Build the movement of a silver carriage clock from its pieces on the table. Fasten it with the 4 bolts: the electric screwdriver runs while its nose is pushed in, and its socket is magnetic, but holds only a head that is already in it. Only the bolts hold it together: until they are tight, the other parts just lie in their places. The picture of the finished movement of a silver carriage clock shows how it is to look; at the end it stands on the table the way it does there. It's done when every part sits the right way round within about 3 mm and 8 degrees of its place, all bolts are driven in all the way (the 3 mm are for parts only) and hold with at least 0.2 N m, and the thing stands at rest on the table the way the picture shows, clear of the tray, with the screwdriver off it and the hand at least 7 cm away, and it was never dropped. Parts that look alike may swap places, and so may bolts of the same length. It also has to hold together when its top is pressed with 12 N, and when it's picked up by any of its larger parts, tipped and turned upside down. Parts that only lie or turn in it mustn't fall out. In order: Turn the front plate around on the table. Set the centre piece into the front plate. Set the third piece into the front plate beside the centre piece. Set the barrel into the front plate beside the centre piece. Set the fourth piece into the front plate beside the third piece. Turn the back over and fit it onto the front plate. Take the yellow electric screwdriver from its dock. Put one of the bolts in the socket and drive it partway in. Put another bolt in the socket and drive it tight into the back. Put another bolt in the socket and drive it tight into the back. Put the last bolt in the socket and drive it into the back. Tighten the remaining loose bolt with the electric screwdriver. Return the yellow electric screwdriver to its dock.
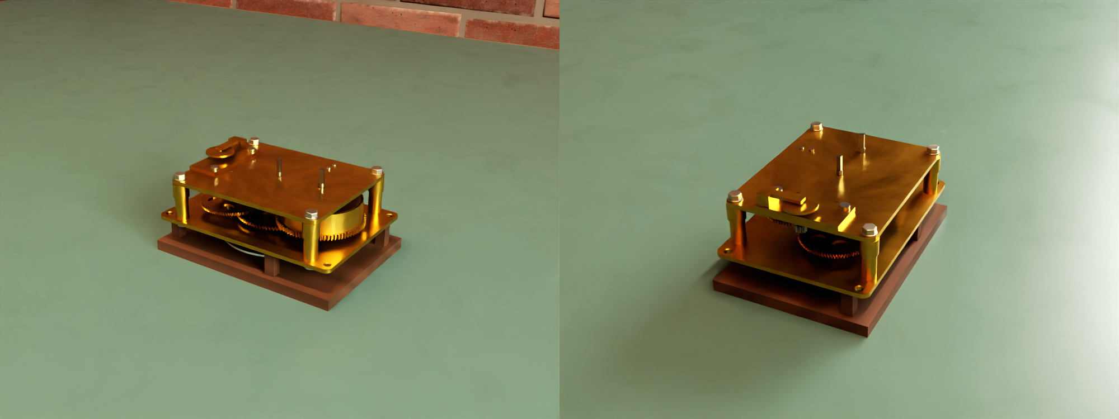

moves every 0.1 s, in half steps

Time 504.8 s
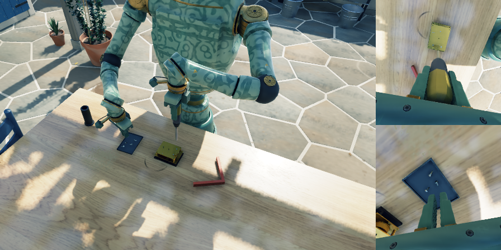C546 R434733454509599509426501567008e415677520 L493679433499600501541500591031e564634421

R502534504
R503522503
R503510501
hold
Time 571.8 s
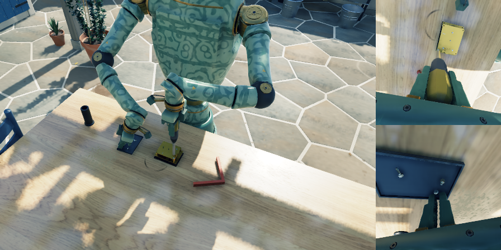C546 R429743447456590499506502400006e413662501 L491691423498600500541500591031e564642424

hold
hold
R501500502500500500494
hold
hold
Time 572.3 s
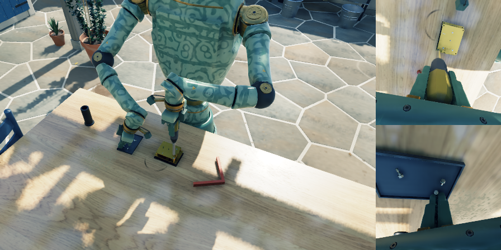C546 R429743447456590499506502400002e413662501 L491691423498600500541500591031e564642424

hold
hold
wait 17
R500498500
R500492500
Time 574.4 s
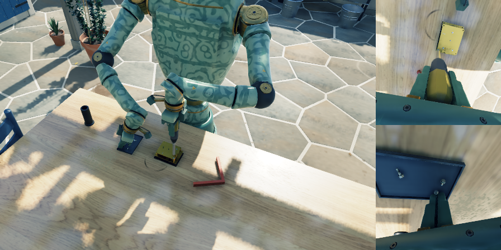C546 R429743447456590499506502400002e413662501 L491691423498600500541500591031e564642424

R500474500 L497496503500498500500
R500452500499500498500 L494496507500496500500
R506440499497502488500 L486494513500490500500
R519438503493506470500e452468520 L475490522500482500500
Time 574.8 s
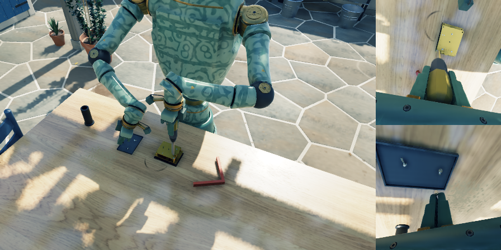C546 R430735447460591498506500400002e408659502 L489691425499600500538500593031e562642424

R530444508490510454500 L465486529500474500500
R538452511487512442500 L456482538500470500500
R543460511488512435500 L453482541500466500500
R545466508489512432500 L451480542500464500500e446484502
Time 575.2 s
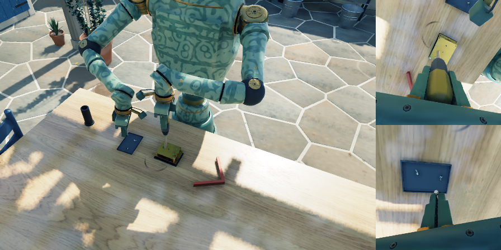C546 R436725448490599492498492400002e397655512 L482688431499600500520500598031e553638423

R545472506490512430500 L451480542500464500500
R543480507493512431500 L451482542500466500500
R542486510495510430500 L452484539500468500500
R542494510497510431500 L457488537500472500500
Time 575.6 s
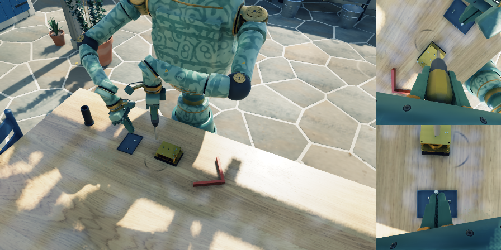C546 R445719450538592486485491402002e392657524 L471685439499600500494500600031e541634425

R540502506498510437500 L463494530501478502500
R540510502499508445500 L468498521501486502500
R539520500500506461500 L473504517
R538530496500504480500 L478506514498498501500
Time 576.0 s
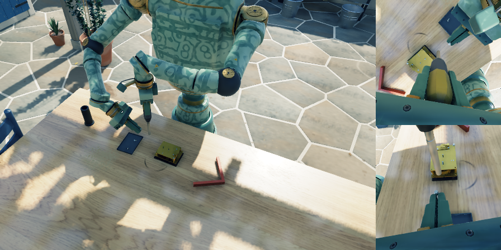C546 R454721450573566482477499403002e396664529 L463685445499600501480499598031e533632427

R533534496501502493500 L484506509
R524526496 L491502504
R514514496500500500500 L495500502
hold
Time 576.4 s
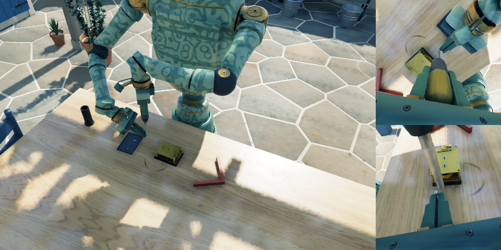C546 R459726449575563481476500403002e400668527 L460686446499600500480500598031e531633429

R501500502
hold
hold
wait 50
R501498497
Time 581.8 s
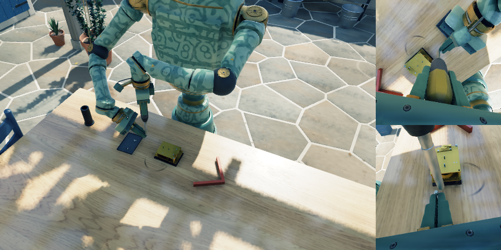C546 R459726449575563481476500403002e401668527 L460686447499600500480500598031e531633429

R501498493
R502496490
R501494488
R500492491 L501496502500504500500
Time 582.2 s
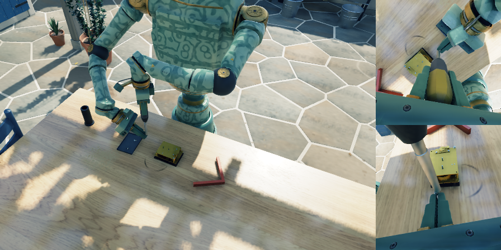C546 R459726448575563481476500403002e401668525 L460686447499600500480500598031e531633429

R500490496 L501496502500508500500
R500490500 L501498502500516500500
R501494502 L503498501500522500500e502512504
R502494499 L503500501500530500500
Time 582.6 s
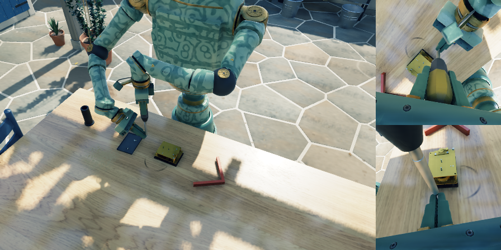C546 R459724447575564481476500403002e401668525 L460686447499600500490500600031e531634429

L503500501500534500500
L500500500499536498500
L500500500500536500500
R501496502 L501502502500538500500
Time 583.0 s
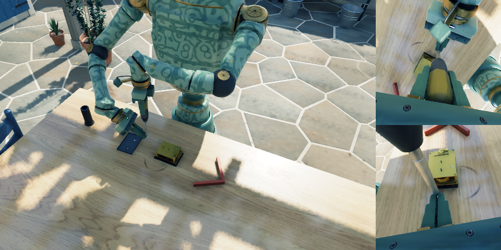C546 R459724447575564482476500403001e401668525 L460686447499600500516500599031e531636430

L503502501500538500500
L501502502500536500500
R500496500 L500500500500536500500
L501500502500538500500
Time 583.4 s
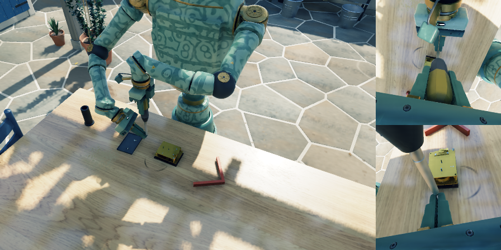C546 R459724447575564481476500403002e401668525 L460686447499600500542500591031e531638430

L501500502500538500500e501518506
L501500502500536500500
L500500500500536500500
L500502500500536500500
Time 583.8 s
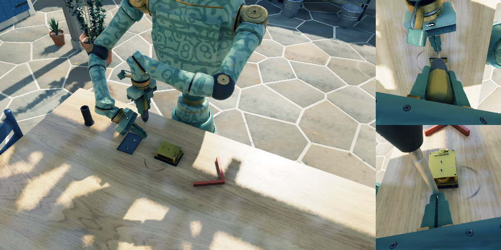C546 R459724447575564482476500403002e401668525 L460686447499600500563500578031e531640431

L501502502500536500500
L501500502500536500500
L501500502500536500500
L501500502500518500500
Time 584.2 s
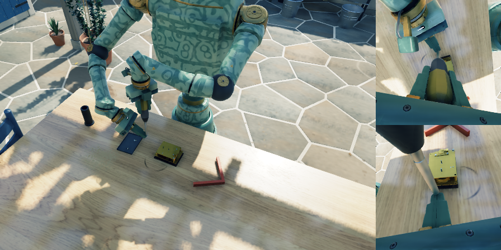C546 R459724447575564481476500403000e401668525 L460686447499600500583501555031e531642432

R500498500 L500502500500496500500
L500498500500482500500
L501496502500478500500
L501496502500486500500
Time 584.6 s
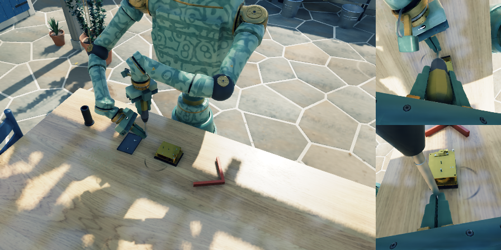C546 R459724447575563481476500403002e401668525 L460687447499600500578501562031e531641432

hold
hold
hold
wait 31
R500498500500500500514
